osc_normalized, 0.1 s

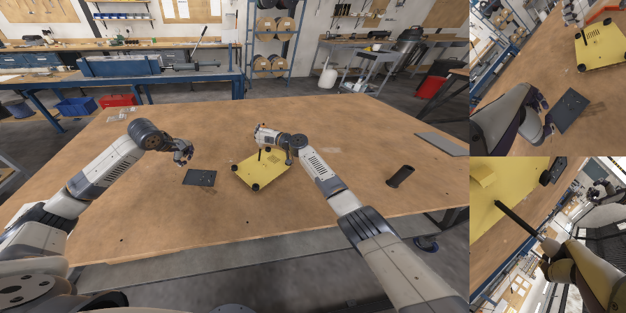R 792 37 176, 94 34 -6, -34 93 -12, 0, tips 35 64 103, 20 38 67, 6 37 68, -9 33 63, -22 31 61. L 539 300 142, -1 -1 -100, -98 18 1, 3, tips 17 -34 107, 18 -60 108, 6 -44 74, -10 -40 66, -21 -39 59. Base. Head 12 42. Camera 131 17 583, 73 15 -67, 20 -98 0

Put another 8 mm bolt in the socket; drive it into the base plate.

[-0.003, -0.002, 0.002, 0.000, 0.000, 0.000, 1.00, 0.000, 0.000, 0.000, -0.006, 0.000, 0.003, 0.000, 0.000, 0.000, 0.000, 0.000, 0.000, 0.000, 0.000, 0.000, 0.000, 0.000, 0.000, 0.000, 0.000, 0.000, 0.94, 0.000, 0.000, 0.000, 0.000, 0.000, 0.000, 0.000, 0.000, 0.000, 0.000, 0.000, 0.000, 0.000, 0.000, 0.000, 0.000, 0.000, 0.000, 0.000, 0.000]
